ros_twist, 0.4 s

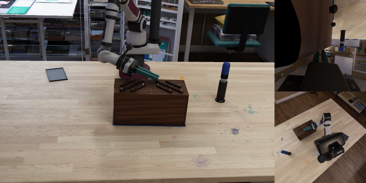R 385 55 175, 33 90 -28, -94 35 1, 6. Camera 1669 -161 808, -87 9 -48, 8 100 4

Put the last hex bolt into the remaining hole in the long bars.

twist: {linear: {x: 0.000, y: 0.000, z: 0.000}, angular: {x: 0.01, y: 0.00, z: 0.00}}
gripper: {position: 0.021}
